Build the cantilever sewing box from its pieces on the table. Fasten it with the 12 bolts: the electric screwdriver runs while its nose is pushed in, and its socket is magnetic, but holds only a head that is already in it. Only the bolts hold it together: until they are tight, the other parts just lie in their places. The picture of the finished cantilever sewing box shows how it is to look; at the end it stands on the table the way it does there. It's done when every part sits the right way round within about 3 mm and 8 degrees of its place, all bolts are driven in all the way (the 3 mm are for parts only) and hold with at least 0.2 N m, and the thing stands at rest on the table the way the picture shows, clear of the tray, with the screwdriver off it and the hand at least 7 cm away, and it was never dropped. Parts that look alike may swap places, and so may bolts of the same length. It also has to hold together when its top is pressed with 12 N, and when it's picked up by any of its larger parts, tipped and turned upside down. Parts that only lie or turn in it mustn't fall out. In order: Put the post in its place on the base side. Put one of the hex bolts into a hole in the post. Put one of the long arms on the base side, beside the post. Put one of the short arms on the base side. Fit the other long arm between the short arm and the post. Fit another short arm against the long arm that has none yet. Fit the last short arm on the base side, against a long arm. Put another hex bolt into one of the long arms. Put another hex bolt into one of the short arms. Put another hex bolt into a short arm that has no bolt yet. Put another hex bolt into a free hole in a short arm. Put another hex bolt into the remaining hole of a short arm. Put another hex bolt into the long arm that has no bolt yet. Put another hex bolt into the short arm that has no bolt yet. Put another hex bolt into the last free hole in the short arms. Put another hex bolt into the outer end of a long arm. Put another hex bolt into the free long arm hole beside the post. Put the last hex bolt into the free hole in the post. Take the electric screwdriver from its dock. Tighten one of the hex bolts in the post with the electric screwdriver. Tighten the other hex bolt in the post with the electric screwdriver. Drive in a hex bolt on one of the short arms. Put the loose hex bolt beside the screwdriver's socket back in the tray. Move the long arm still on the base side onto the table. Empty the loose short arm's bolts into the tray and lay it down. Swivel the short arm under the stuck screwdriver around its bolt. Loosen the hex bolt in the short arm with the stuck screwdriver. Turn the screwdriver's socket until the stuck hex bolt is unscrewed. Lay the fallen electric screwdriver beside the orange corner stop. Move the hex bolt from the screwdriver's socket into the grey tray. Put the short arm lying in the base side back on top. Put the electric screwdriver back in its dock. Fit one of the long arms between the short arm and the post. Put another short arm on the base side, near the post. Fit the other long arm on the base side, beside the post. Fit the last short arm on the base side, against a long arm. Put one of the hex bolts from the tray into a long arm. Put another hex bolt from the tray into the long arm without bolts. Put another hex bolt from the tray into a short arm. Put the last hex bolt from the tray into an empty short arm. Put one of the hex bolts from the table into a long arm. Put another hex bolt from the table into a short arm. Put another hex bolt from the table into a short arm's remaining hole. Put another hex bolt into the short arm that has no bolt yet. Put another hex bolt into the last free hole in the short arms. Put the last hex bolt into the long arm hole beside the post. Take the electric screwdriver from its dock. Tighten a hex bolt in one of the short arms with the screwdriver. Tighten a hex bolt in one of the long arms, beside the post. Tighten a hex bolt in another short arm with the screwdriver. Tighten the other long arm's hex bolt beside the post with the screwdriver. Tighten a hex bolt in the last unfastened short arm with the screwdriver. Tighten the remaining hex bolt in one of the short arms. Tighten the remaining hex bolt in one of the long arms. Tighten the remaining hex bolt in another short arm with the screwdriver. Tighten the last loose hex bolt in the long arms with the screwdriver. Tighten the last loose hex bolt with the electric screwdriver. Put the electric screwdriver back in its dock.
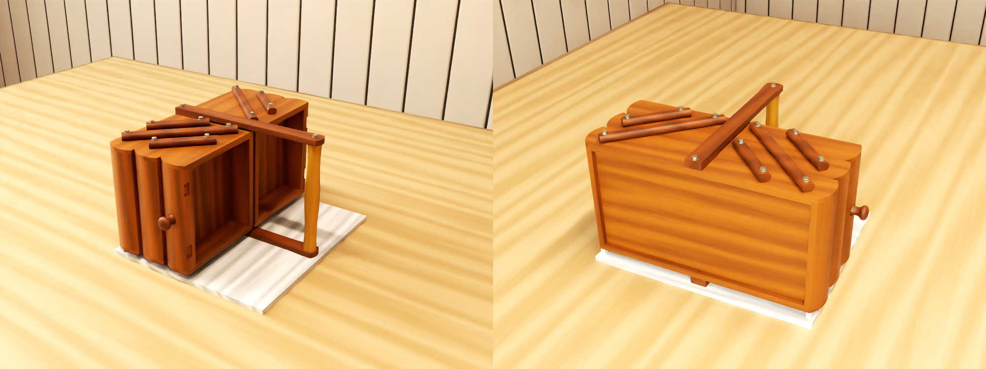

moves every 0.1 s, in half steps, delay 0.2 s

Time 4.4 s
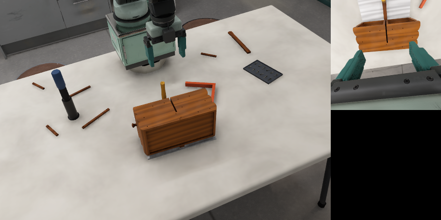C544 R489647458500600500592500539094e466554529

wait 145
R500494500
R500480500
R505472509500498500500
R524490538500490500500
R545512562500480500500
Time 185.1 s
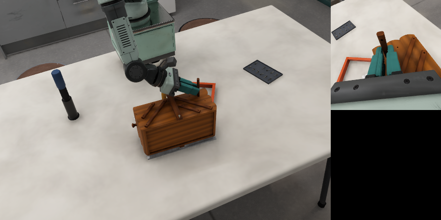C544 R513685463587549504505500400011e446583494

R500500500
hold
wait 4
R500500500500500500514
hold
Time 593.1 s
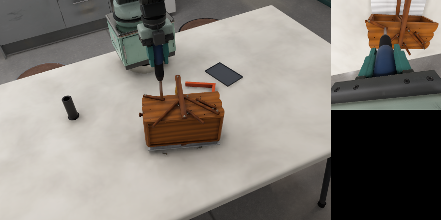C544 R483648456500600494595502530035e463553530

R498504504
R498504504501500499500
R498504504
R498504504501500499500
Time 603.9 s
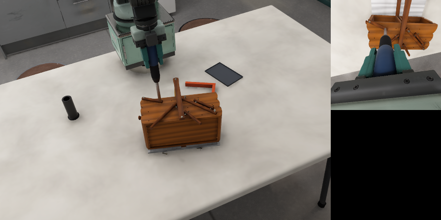C544 R479651459505599491595498531035e460552533

hold
hold
hold
hold
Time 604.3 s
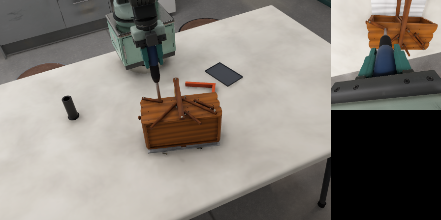C544 R479651459505599491595498531035e460552533

hold
hold
hold
hold
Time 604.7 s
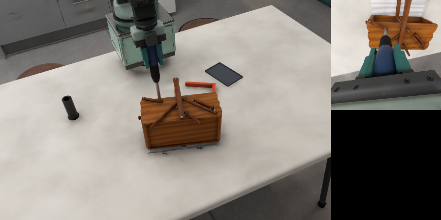C544 R479651459506599491595497531035e460552533

hold
hold
hold
hold
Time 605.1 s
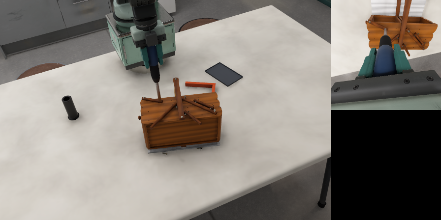C544 R479651459505599491595498531035e460552533

hold
hold
hold
hold
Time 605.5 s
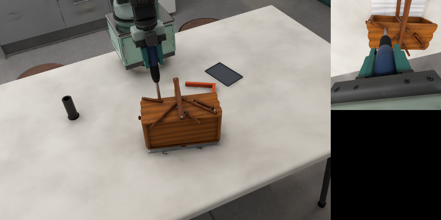C544 R479651459505599491595498531035e460552533

hold
hold
hold
hold
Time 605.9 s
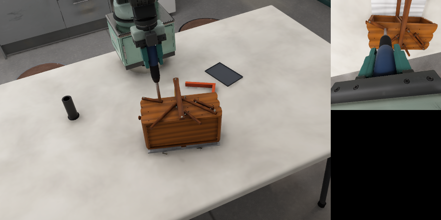C544 R479651459505599491595498531035e460552533

hold
hold
hold
hold
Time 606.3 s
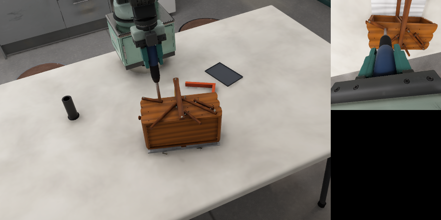C544 R479651459505599491595498531035e460552533

hold
hold
hold
hold
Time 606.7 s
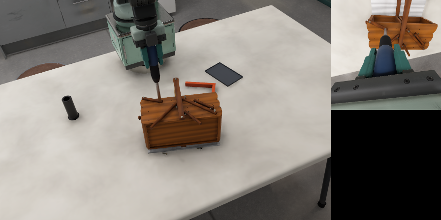C544 R479651459506599491595497531035e460552533

hold
hold
hold
hold
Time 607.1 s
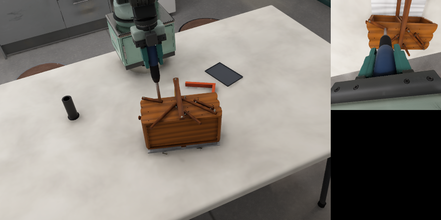C544 R479651459505599491595498531035e460552533

hold
hold
hold
hold
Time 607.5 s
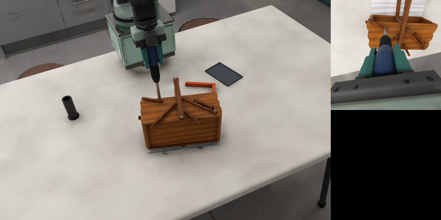C544 R479651459505599491595498531035e460552533

hold
hold
hold
hold
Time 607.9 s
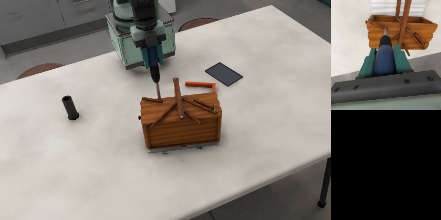C544 R479651459505599491595498531034e460552533

hold
hold
hold
hold
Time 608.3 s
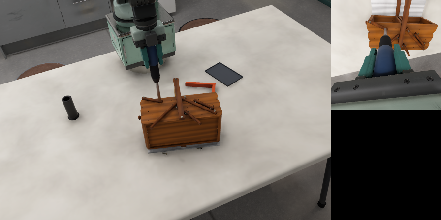C544 R479651459505599491595498531035e460552532

hold
hold
hold
hold
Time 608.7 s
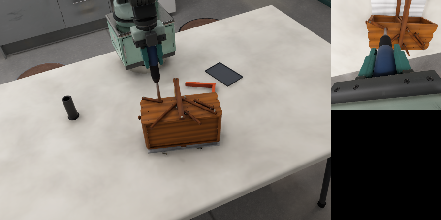C544 R479651459505599491595498531035e460552533

hold
hold
hold
hold
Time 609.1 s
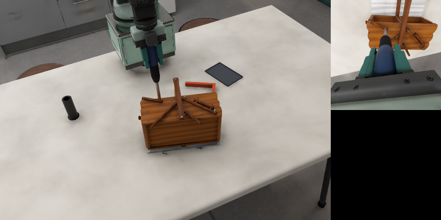C544 R479651459505599491595498531035e460552533

R501500499
hold
R502500496503500500500
R503498494504500502500
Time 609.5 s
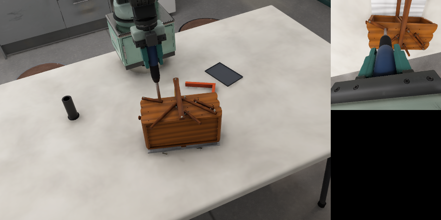C544 R479651458505599491595498531035e460552532

R504498496503500503500
R503498497503500503500
R503500497
R503500497504500502500
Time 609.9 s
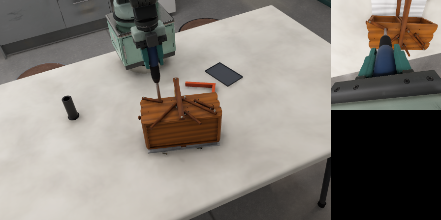C544 R479651458504600493595498531035e461552531

R503500497
R504500499503496503500
R504500499503488503500
R503500500503480503500
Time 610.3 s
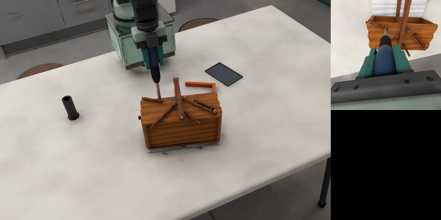C544 R479651457504600494595498531035e461553530

R503500500501472501500
R503500500503468500500
R503500500503466500500
R503500500501464501500
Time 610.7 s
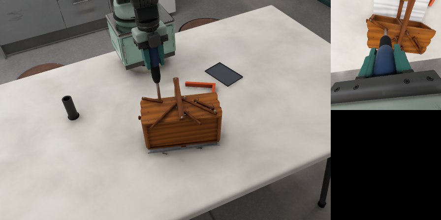C544 R479651457504600495589499546035e460553530

R503500500503462500500
R503500500503462500500
R504500502501466499500
R504500502503468500500
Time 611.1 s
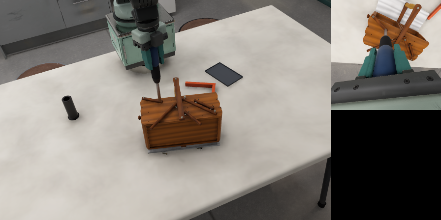C544 R479651457505600496573499569035e459553529

R503500500503470500500
R504500502504478499500
R504500502504488499500
hold
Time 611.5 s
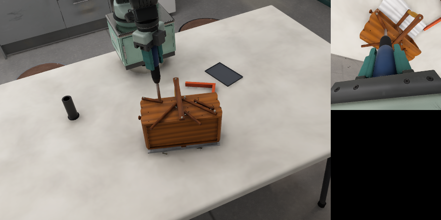C544 R479651457505600496556500583035e458553528

hold
hold
hold
hold
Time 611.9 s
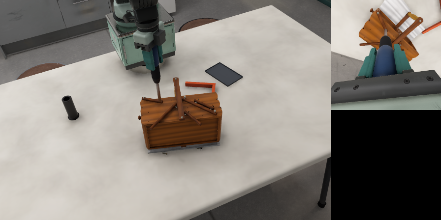C544 R480651457505600497553500585035e458553528

hold
R504500502503500497500
hold
hold
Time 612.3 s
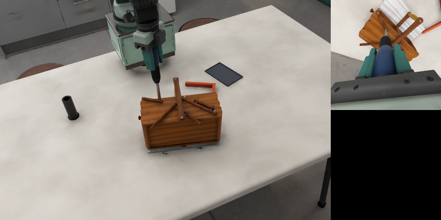C544 R480651457505600497553500585035e458553528

hold
hold
hold
hold
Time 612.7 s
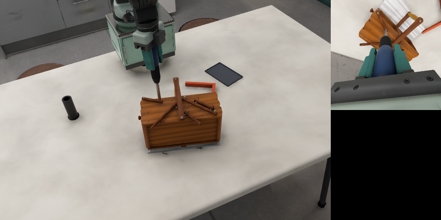C544 R480651457505600497553500585035e458553528

R503500500
hold
hold
hold
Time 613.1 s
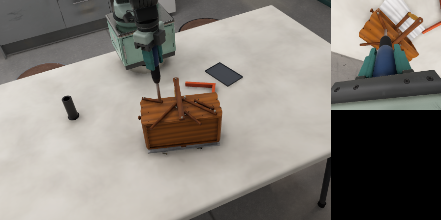C544 R479651457505600497553500585035e458553528

hold
hold
hold
hold
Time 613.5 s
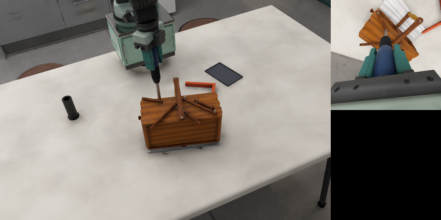C544 R479651457505600497553500585035e458553528

hold
hold
hold
hold
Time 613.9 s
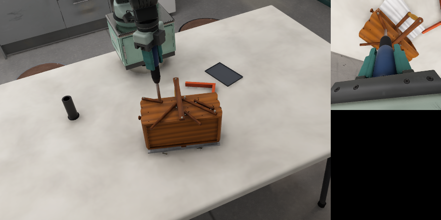C544 R479651457505600497553500585035e458553528

hold
hold
hold
hold
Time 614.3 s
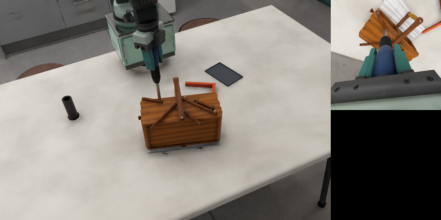C544 R479651457505600497553500585035e458553528

hold
hold
hold
hold
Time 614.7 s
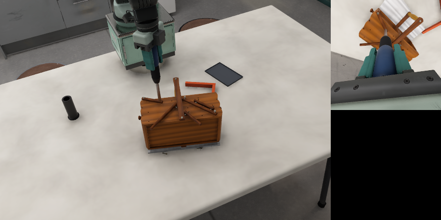C544 R479651457505600497553500585035e458553528

hold
R504500502503506497500
R504500502503512497500
R504500502503520497500
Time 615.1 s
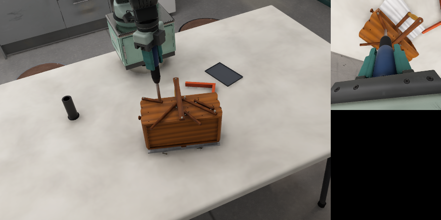C544 R479651457505600497554500584035e458553528

R503500500503530497500
R503498500503534497500
R503498500501536499500
R503498500501538499500
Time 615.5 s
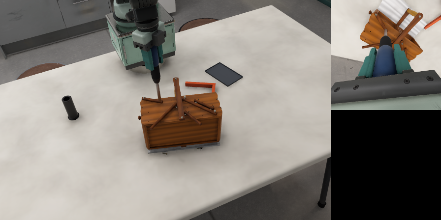C544 R479651457504600496568500573035e459553529

R503496500501538499500
R501496499501538499500
R501496499501538499500
R501496499500536500500
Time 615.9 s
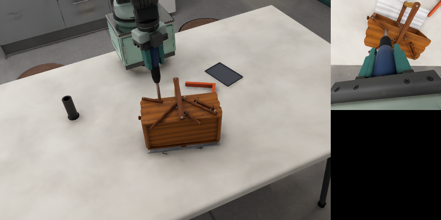C544 R479651457504600496585499552035e460553529

R501496499500536500500
R500496500500532500500
R500496500500526500500
R501496499500518500500
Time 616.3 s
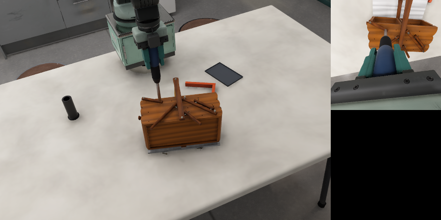C544 R479651457503600495596499527035e462553530

hold
hold
hold
hold
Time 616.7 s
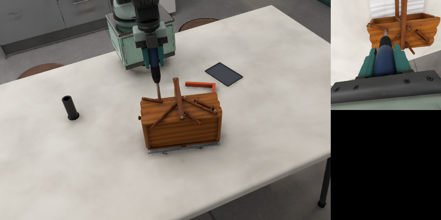C544 R479651457502600495599499517035e462553530

hold
hold
hold
hold
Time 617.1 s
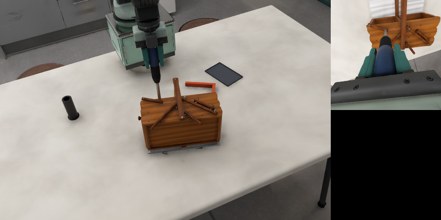C544 R479651457502600495599498517035e462553530

hold
hold
hold
hold
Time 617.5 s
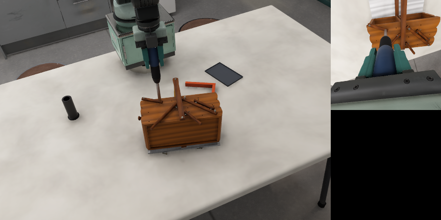C544 R479651457502600495599499517035e462553530

hold
hold
hold
hold
